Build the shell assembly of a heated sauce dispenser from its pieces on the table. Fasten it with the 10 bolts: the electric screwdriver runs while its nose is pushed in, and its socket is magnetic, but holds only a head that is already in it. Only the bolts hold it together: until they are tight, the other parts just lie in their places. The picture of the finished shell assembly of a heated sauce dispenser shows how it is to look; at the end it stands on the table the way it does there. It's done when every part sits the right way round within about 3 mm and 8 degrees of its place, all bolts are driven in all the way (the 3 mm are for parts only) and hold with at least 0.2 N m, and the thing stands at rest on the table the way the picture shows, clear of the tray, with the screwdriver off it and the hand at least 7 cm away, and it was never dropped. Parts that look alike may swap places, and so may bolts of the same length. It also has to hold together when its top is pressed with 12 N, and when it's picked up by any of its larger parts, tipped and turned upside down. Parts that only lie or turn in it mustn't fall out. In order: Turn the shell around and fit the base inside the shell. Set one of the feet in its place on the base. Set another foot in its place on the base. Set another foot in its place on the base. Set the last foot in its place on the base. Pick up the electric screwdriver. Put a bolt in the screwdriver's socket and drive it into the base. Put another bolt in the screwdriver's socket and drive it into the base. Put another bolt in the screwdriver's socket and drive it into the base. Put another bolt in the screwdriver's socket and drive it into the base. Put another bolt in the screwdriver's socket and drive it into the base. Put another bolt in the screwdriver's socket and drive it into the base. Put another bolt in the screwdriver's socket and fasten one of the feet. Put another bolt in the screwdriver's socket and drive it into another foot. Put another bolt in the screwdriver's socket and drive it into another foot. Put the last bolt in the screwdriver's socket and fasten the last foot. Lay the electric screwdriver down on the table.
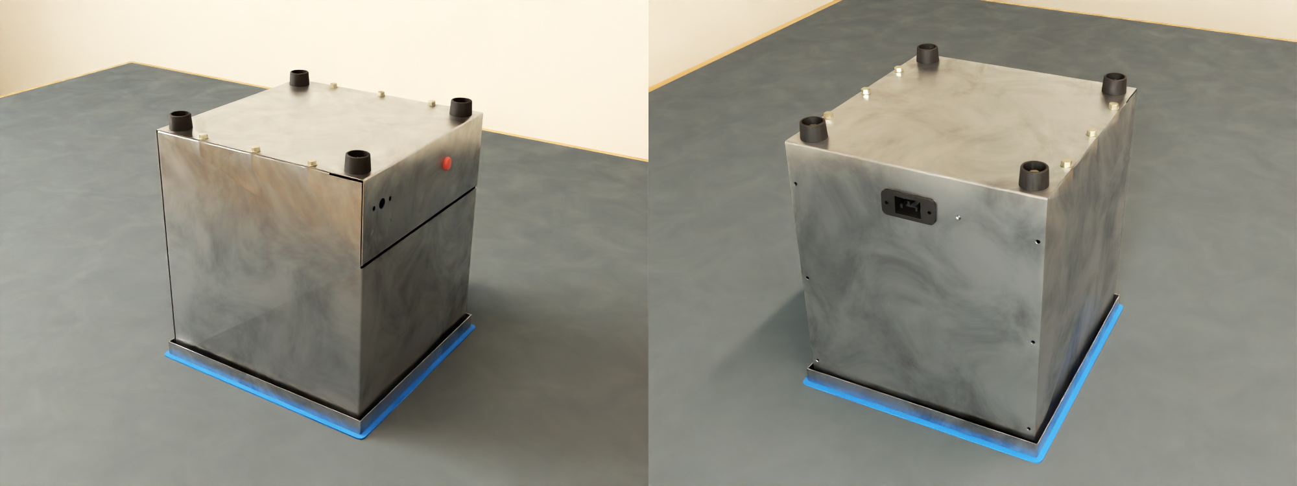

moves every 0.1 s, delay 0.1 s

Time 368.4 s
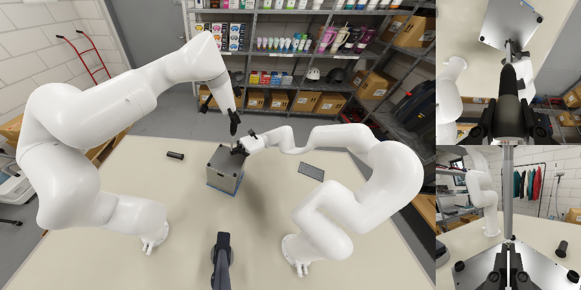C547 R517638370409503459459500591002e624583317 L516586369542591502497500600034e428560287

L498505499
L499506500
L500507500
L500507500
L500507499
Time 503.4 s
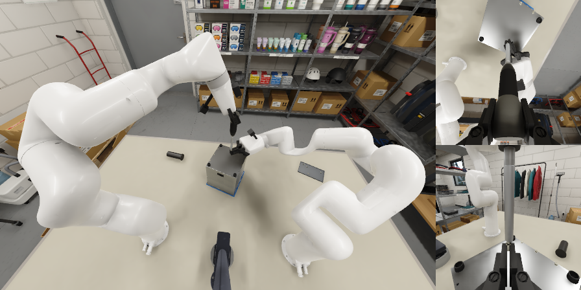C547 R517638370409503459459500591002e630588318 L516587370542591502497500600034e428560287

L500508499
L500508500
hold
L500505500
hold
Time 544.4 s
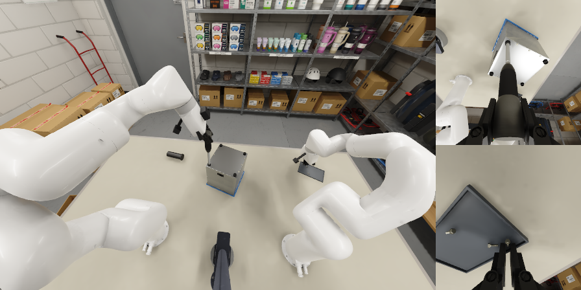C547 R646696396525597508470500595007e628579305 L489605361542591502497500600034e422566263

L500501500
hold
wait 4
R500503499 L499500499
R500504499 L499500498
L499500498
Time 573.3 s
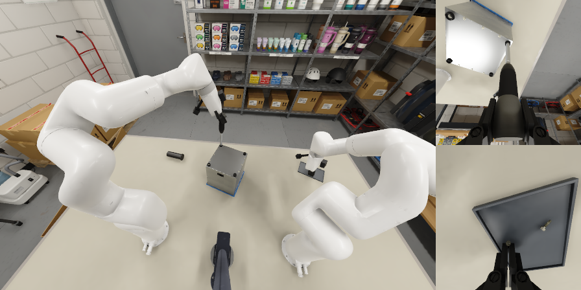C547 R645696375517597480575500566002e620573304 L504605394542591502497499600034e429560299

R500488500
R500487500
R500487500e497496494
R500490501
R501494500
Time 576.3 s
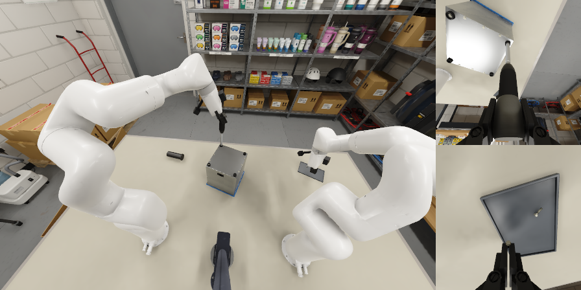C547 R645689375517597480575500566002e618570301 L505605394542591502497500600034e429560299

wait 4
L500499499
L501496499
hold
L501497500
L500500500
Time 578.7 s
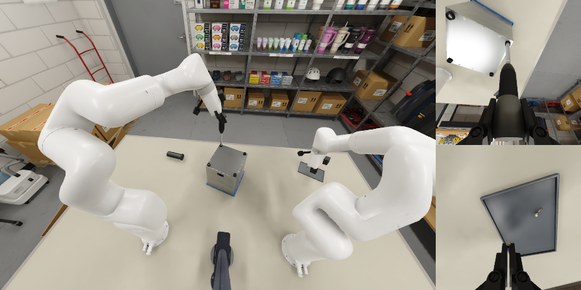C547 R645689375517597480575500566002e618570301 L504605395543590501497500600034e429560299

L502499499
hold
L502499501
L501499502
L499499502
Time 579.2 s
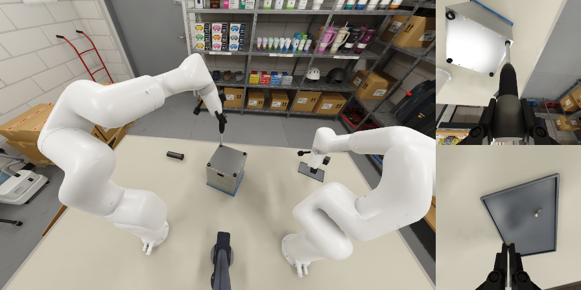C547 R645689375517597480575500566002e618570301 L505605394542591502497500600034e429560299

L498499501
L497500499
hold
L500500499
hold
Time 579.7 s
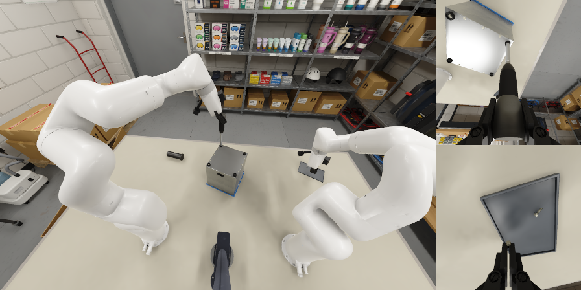C547 R645689375517597480575500566002e618570301 L504605394543590502497500600034e429560299

hold
hold
hold
hold
L500500500
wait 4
R500498500 L500501500
R499493500499499501500 L500502500
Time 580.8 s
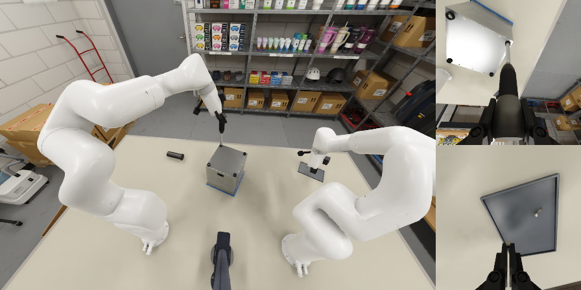C547 R645689375517597480575500566002e618570301 L505605394543591502497500600034e429560299

R497486500499498503500 L500503500
R493478501497496507500 L500505500
R488472502495494511500 L500506499
R481468504494491516500 L500506500
R474470504493489520500 L500506500
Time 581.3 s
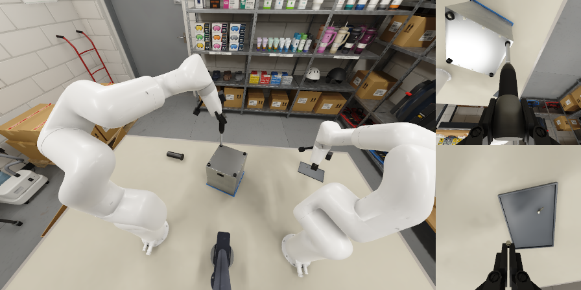C547 R642679376508597477569511571002e615569299 L505606394543590502497500600034e429560299

R467471506493488522500
R461475507493487524500
R459478508494488524500e520514511
R459479508495488525500 L500506500
R459479508497489525500
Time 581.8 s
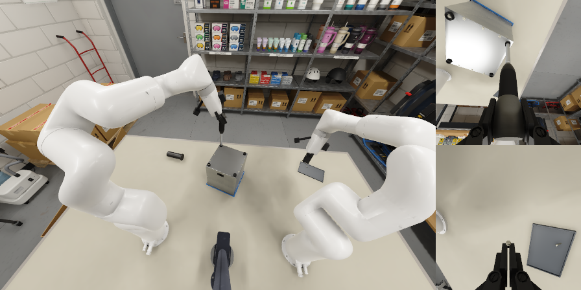C547 R624666379477591466542541581002e620571301 L505606394542591502497500600034e429560299

R458479508498489526500
R457480508499489526500
R457479509500490526500
R459479509502491526500
R459479508502492526500 L500506500
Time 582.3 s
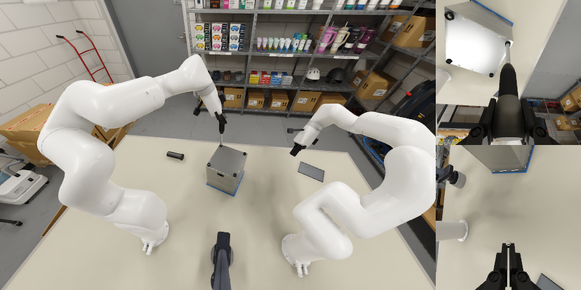C547 R602654383448574457505552585002e628580308 L505606394542591502497500600034e429560299

R459479508503493526500e516521510
R458478508504494526500
R460479508505495526500
R460479508506496526500
R459480507507497526500
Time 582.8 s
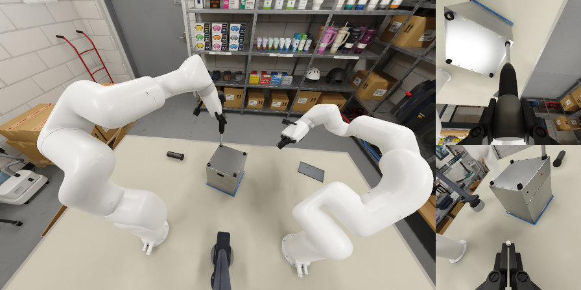C547 R581643387425548454473541587002e634589313 L505606394543590502497500600034e429560299

R458481505507499527500 L500506500
R458485502507500526500
R459489498508501525500
R462492495508502522500
R469495493506502518500
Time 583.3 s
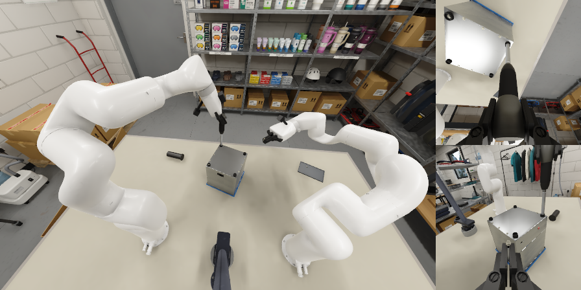C547 R560635388411516457458512590002e640598316 L505607394543590502497500600034e429560299

R479498494504502513500 L500506500
R487500495503502508500
R495501498
hold
R500500499500500500500
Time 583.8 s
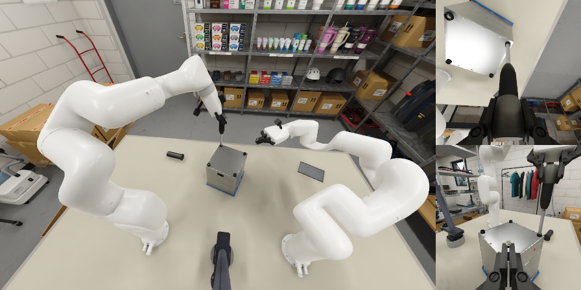C547 R552634386409504460460500591002e643603315 L505607394543590502497500600034e429560299

L500506500
R500500500
hold
hold
hold
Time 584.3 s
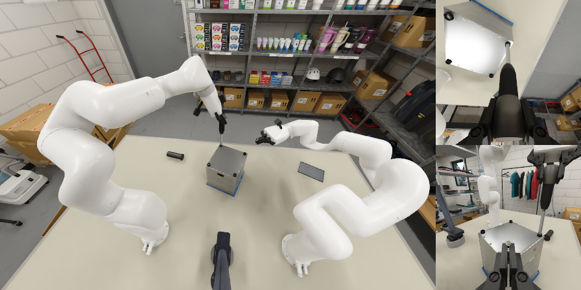C547 R552634386409504460460500591002e643603314 L505607394543590502497500600034e429560299

hold
hold
L500506500
hold
hold
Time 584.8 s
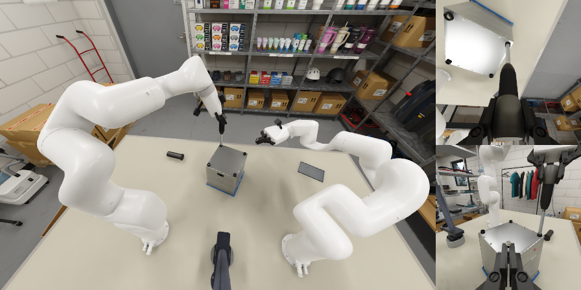C547 R552634386409504460460500591002e643603314 L505607394543591502497500600034e429560299

hold
hold
hold
hold
hold
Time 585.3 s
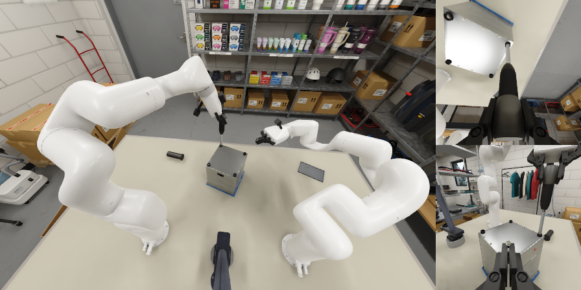C547 R552634386409504460460500591002e643603314 L505607394543591502497500600034e429560299

hold
hold
hold
hold
hold
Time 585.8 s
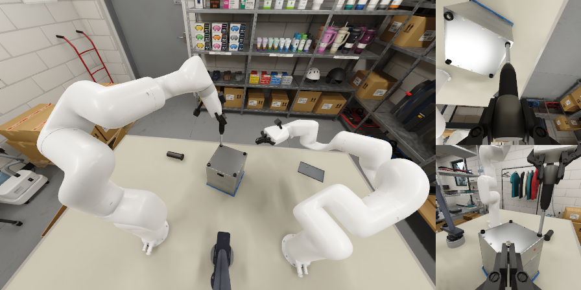C547 R552634386409504460460500591002e643603314 L505607394542591502496500600034e429560299

hold
R499500500
R494501498 L500504500
R487502494 L500503500
R476502489 L500501500
R468503486 L500498499
R459504482 L500493499
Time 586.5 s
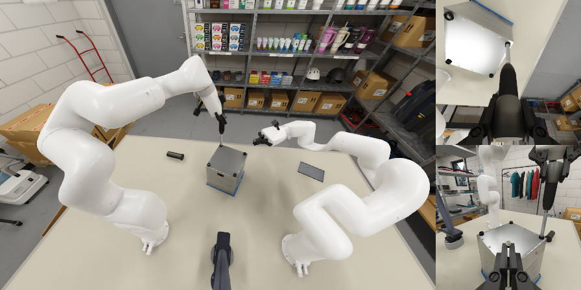C547 R547635383409504459459500591002e643602314 L505607394543590502497500600034e429560299

R456505481 L501487497
R456504481 L503477493
R460505483 L506472486
R468504486 L511473479
R475503488 L515472473
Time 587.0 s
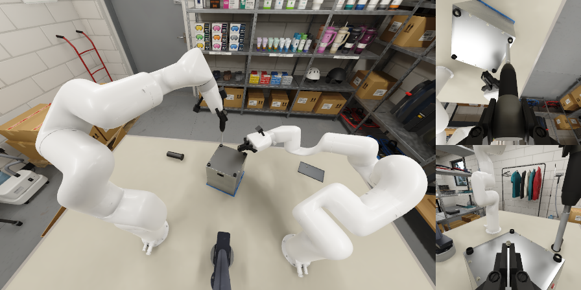C547 R525637374409503459459500591002e640600317 L506600391542591502496500600034e429560298

R485501494 L516474468
R490501496 L516476466
R496500498 L516481468
L514484472
L510488480
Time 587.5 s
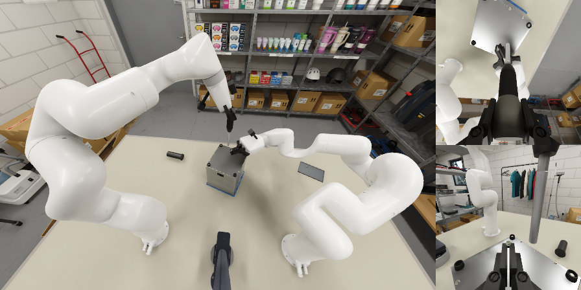C547 R517638370409504459459500591002e638600319 L514587376542591502496500600034e428560291

L506492488
L502496495
R500500500
L500499500
L500500500
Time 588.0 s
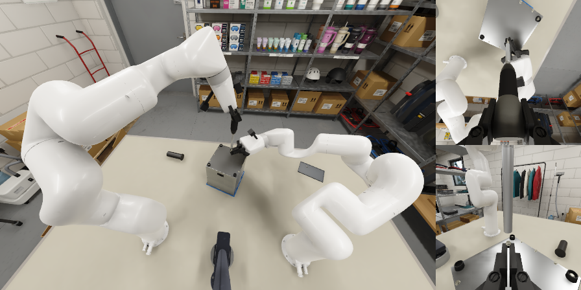C547 R517638370409504460460500591002e638600318 L517584369542591502497500600034e428560288

hold
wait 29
R500500500500500500508
L500501500
L500503499
L500505498
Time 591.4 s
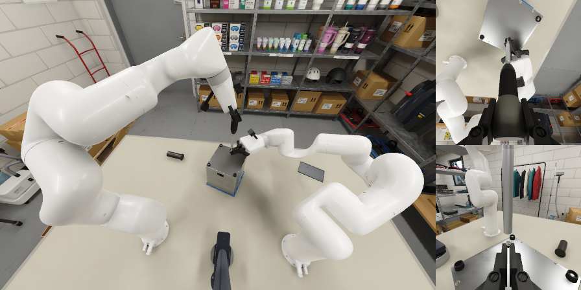C547 R517638370409504460460500591002e638600318 L517584370542591502497500600034e428560288

L501505497
L500506498
L500506499
L500505500
L500505500
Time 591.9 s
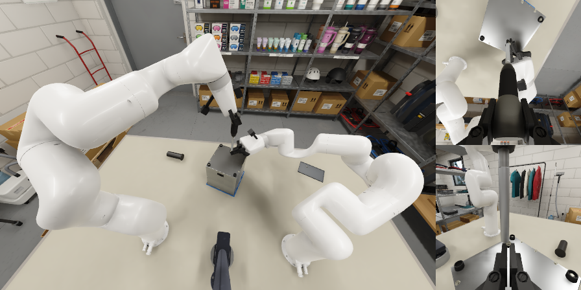C547 R517638370409504460460500591002e638600318 L517587369542591502497500600034e428560287

L499505500
L499504500
L500500500
L500495500
L500493502
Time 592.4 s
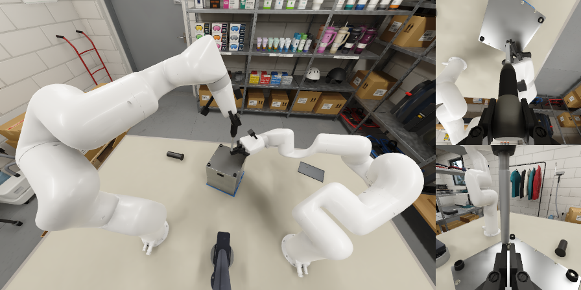C547 R517638370409504460460500591002e638599318 L517588369542591502497500600034e428560286

L500493504
hold
L500498502
hold
hold
hold
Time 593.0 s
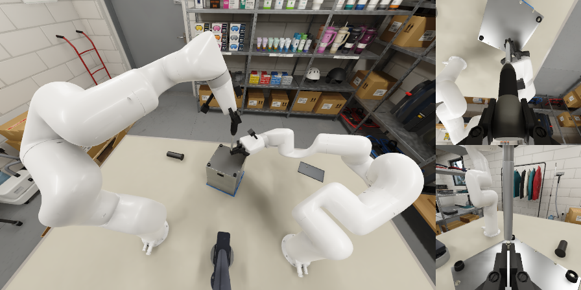C547 R517638370409504460460500591002e638600318 L517586370542591502497500600034e428560288

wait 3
L500501500
L499503499
L499505499
L499506499
L499507500
L500508500
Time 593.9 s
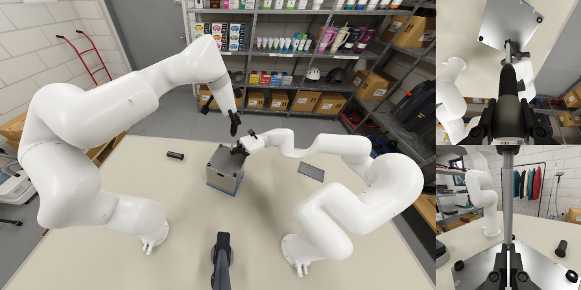C547 R517638370409504460460500591002e638600318 L517588370542591502497500600034e428560287

L500508500
hold
hold
hold
L500502500
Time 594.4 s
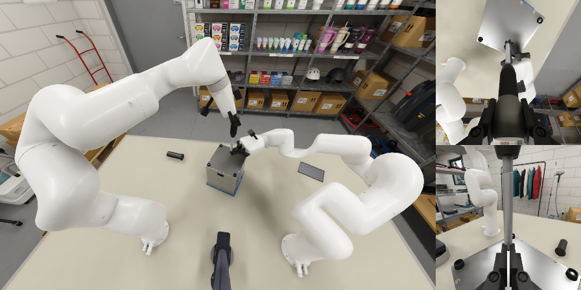C547 R518639370409504460460500591002e638599318 L517589369543590502496499600034e428560286

L500500501
L500500501
hold
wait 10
R500499500500500501510 L500501500
L500500500
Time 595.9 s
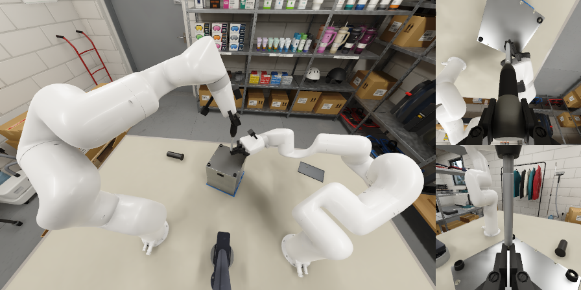C547 R517638370409504460460500591002e638599318 L517589370542591502497500600034e428560287

L500499500
L500499500
hold
hold
R501501501
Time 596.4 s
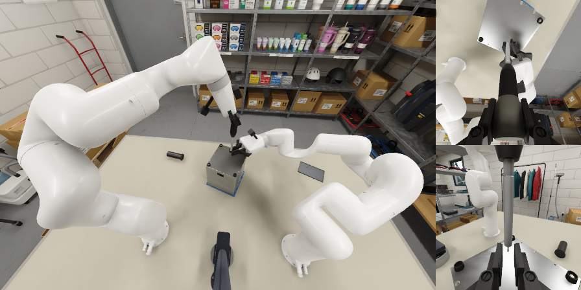C547 R517638370409503460460500591016e639600319 L517589370542591501497500600034e428560287

R506500503 L500498500
R513499506 L500498499
R522499510499500499500 L501500495
R530498512498500498500 L502502489
R538498516494501495500 L504504481
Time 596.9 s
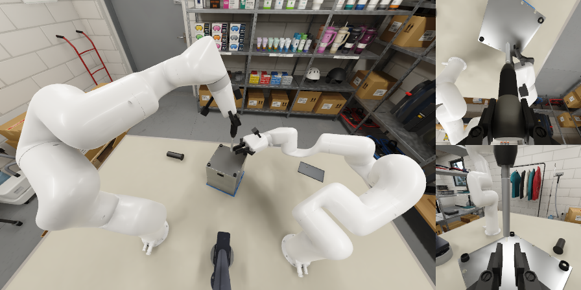C547 R524638373409504459459501591016e640600317 L517589368542591502497500600034e428560286

R541499517489502490493 L505506474
R540500516482503484500 L507508466
R538501514476505480500 L507509463
R536503512471508476500 L507511466
R533505510469510474500 L505510473
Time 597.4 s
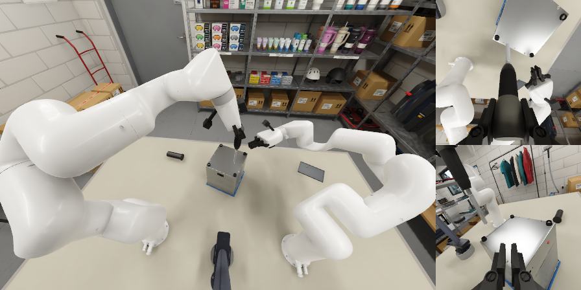C547 R544637381408515464471537588008e638592311 L520593353542591502497500600034e426562276

R531507507467512474500 L503509481
R532510506467514474500 L502505487
R532512505468516474500 L500503495
R530513504469517475500
R531514503469520476500
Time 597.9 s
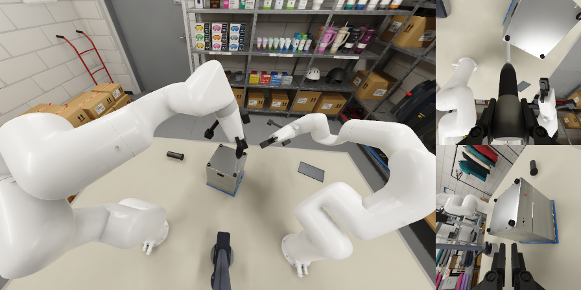C547 R561642385413539470519583553008e628579306 L522596345542591502497500600034e424564269

R531515503470522477500
R530515503471524477500
R531515503472525478500
R532514503473527479500
R532515503473529479500
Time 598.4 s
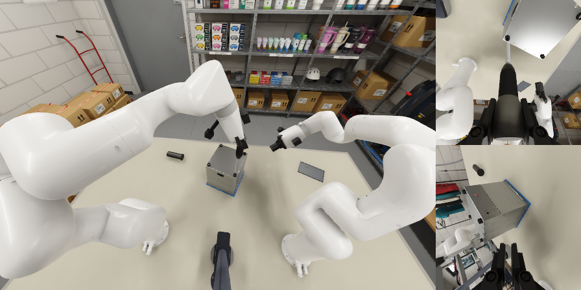C547 R577650387422559479562578489008e617571302 L522596346542591502497500600034e424564269

R531515503475530480500
R531515503476532481500
R531514503478533482500
R531515503479535483500
R532514503480537483500
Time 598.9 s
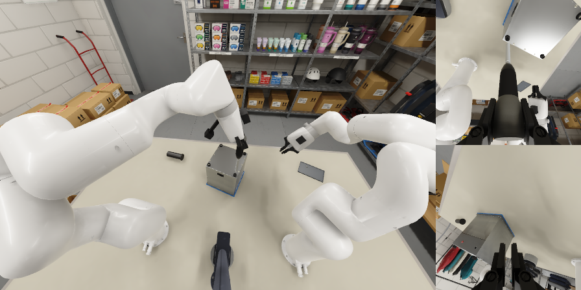C547 R593658388437577489557537427008e610567300 L522596346542591502497500600034e424564269

R532514503481537484500
R532514503483538485500
R532515503485540486500
R532515503487541487500
R532515503488541488500
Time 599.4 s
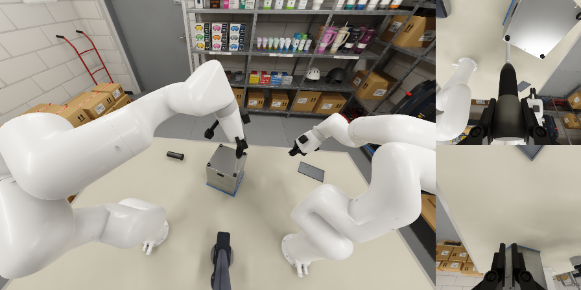C547 R612666390457590502492498400008e605565298 L522596346542591502497500600034e424564269

R532515503490542489500
R531514503492543490500e499499497
R531514503494544491500
R532515502495544492500
R531515503497543493500
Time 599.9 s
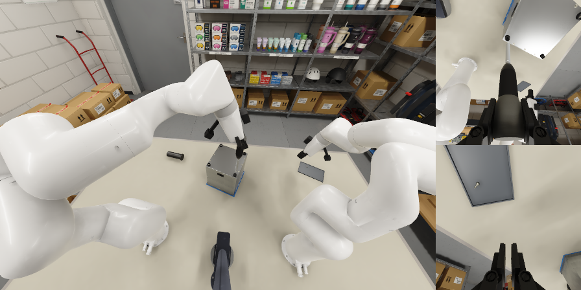C547 R627672392477596512429492430008e604565297 L522596346542591502497500600034e424564269

R531517503499541493500
R529522502501538494500
R526525502501532496500
R522528501501523497500
R516527502501513498500
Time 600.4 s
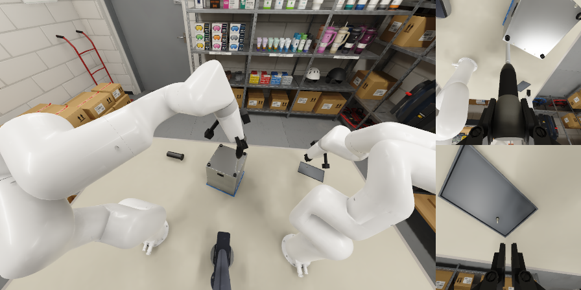C547 R642683393496598519401498488008e606566301 L522596346542591502497500600034e424564269

R509522501501506499500
R506516501
R502507501
hold
hold
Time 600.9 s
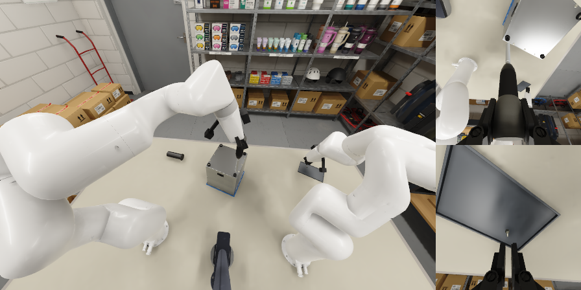C547 R645691393499598520400500496008e611570306 L522596346542591502497500600034e424564269

hold
hold
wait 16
R500502500 L500502500
R500503500500499500500 L499505500
R500507500500498500500 L499509499
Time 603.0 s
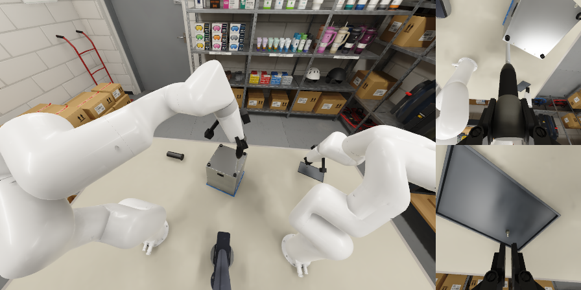C547 R646691393499598521400500496008e611570306 L522597346542591502497500600034e424564269

R500508501500497500500 L498512499
R500510500500497500500 L499513499
R501508501501497500500 L499511499
R500508500500498500500 L499508499
R499506500 L499505500
